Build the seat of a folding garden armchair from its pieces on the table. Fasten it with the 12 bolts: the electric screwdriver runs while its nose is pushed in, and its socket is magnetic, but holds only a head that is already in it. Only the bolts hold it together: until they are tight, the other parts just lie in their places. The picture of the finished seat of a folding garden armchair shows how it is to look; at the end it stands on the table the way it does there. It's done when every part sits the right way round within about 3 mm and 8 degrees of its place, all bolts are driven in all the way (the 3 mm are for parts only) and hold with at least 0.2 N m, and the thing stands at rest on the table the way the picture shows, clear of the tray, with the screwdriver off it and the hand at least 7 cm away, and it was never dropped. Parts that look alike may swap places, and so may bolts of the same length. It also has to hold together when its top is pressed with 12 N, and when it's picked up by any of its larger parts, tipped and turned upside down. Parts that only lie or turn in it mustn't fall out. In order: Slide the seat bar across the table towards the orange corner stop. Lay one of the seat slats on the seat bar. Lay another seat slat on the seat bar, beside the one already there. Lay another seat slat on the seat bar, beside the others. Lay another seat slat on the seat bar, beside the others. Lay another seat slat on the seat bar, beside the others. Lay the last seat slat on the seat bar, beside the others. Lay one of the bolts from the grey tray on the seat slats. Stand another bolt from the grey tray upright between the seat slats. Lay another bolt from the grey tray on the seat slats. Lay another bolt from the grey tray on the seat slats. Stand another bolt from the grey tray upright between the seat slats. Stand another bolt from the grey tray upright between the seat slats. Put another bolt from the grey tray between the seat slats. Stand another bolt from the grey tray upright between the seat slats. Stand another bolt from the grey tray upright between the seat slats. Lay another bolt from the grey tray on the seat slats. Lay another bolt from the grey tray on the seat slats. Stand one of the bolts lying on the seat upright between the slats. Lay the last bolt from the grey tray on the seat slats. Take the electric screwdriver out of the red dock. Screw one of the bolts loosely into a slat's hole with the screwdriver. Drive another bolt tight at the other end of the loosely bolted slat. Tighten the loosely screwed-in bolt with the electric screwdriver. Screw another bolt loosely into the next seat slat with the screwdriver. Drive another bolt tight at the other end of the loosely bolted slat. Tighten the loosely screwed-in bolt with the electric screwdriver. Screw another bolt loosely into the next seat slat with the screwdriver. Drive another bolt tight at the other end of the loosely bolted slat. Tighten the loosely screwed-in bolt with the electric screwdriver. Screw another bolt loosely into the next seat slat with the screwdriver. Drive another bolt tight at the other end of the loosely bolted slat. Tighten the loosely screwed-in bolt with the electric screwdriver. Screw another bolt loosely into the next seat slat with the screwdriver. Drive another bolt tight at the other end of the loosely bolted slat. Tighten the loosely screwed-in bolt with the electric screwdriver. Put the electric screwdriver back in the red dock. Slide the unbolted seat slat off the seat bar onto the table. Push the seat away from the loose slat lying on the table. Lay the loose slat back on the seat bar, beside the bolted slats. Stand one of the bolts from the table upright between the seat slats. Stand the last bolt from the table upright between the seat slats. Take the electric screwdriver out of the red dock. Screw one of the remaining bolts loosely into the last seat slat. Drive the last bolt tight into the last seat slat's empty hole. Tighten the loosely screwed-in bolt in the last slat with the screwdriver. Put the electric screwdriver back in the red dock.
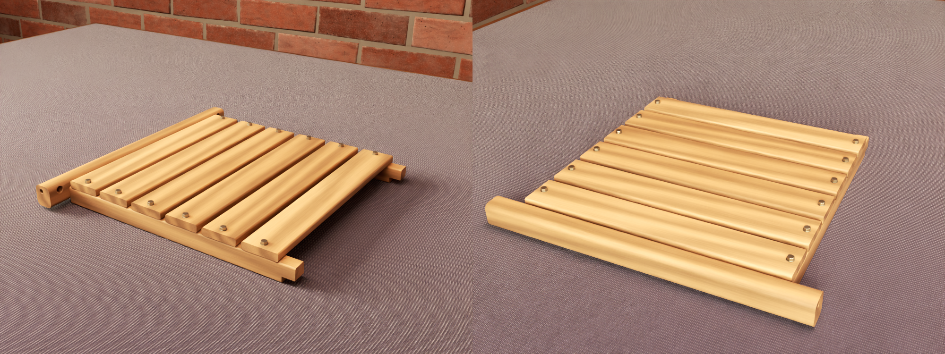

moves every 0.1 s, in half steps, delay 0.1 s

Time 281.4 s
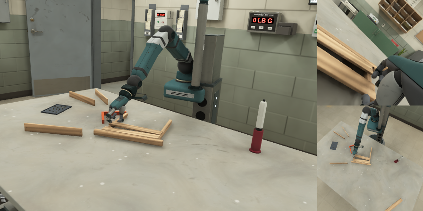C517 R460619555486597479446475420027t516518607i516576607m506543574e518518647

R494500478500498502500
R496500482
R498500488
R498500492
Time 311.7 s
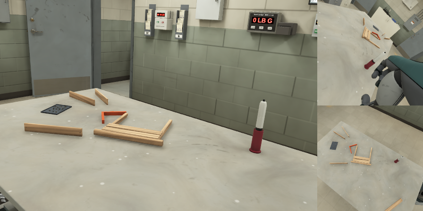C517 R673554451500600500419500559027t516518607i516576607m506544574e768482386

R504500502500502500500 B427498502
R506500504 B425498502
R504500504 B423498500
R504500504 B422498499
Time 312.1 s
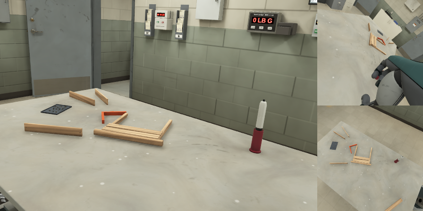C517 R653554428500600500419500559027t516518607i516576607m506544574e748482363

R504500504500502500500 B422499498
R504498502 B423499498
R502498502 B423499498
R500500502 B424499499
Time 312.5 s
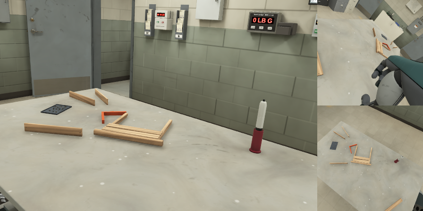C517 R633554404500600500419500559027t516518607i516576607m506544574e727482338

B425499498
B428499499
B430499499
B433499499
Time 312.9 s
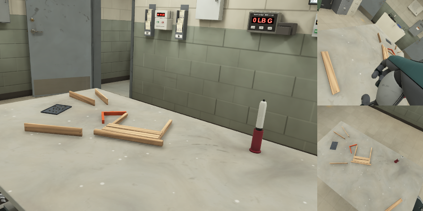C517 R612554380500600500419500559027t516518607i516576607m506544574e707482315

B436500498
B440500498
B444500499
R498500500 B449500500
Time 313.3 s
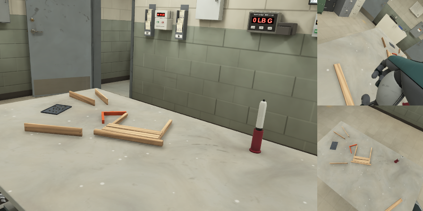C517 R595554360501600500419500559027t516518607i516576607m506544574e690482294

B453500500
B458500500
B463500499
B470500499
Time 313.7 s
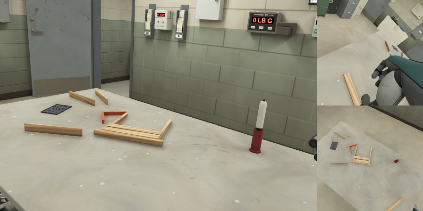C517 R582554344500600500419500559027t516518607i516576607m506544574e677482279

B475500499
B481500500
B487500500
B493500501
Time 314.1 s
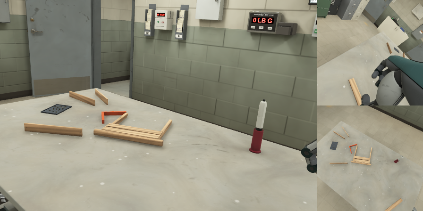C517 R575554336501600500419500559027t516518607i516576607m506544574e670482271

R500500500
hold
R498500498
hold
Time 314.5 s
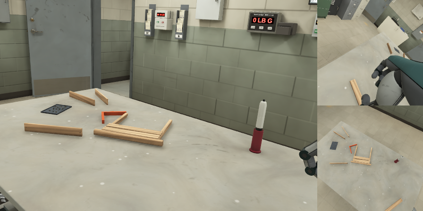C517 R574554335500600500419500559027t516518607i516576607m506544574e668482270

hold
hold
R502498500
hold
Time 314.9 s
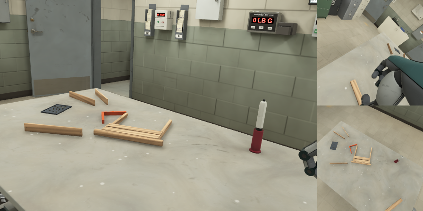C517 R573554334500600500419500559027t516518607i516576607m506544574e668482270

R502500502
hold
R500500498
hold
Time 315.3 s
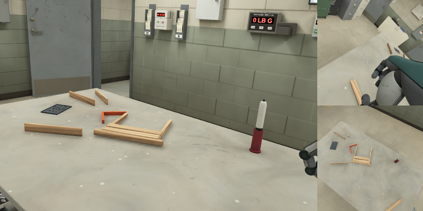C517 R574554335500600500419500559027t516518607i516576607m506544574e668482270

hold
hold
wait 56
R500502502
R500520514498506502500
